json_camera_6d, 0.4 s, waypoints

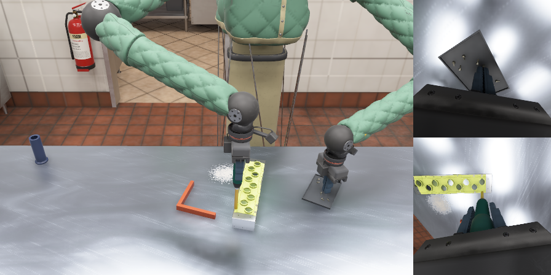R 92 98 1073, 1 83 56, -2 56 -83, 34. L 410 176 1274, 0 83 56, 28 54 -79, 2. Base. Camera 877, 0 -83 -56
{"right": {"position": [0.092, 0.098, 1.073], "rotation": [1.000, 0.007, -0.022, -0.022, 0.559, -0.829], "gripper": 0.034}, "left": {"position": [0.410, 0.176, 1.274], "rotation": [0.959, -0.159, 0.233, 0.282, 0.541, -0.792], "gripper": 0.002}, "base": [0.000, 0.000, 0.000]}

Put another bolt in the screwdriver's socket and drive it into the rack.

{"right": {"position": [0.092, 0.101, 1.075], "rotation": [1.000, 0.003, -0.024, -0.022, 0.556, -0.831], "gripper": 0.000}, "left": {"position": [0.410, 0.176, 1.274], "rotation": [0.959, -0.159, 0.234, 0.283, 0.540, -0.793], "gripper": 0.000}, "base": [0.000, 0.000, 0.000]}
